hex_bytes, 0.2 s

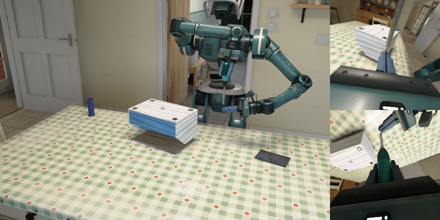R 292 368 1424, -28 90 -34, 77 0 -64, 34. L 307 555 1429, -96 15 24, 24 -2 97, 2. Base. Camera 757, 0 36 93, 100 0 0

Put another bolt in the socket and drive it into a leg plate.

800800800800800800FD98397FC7F77C07FE80AF5E800800800
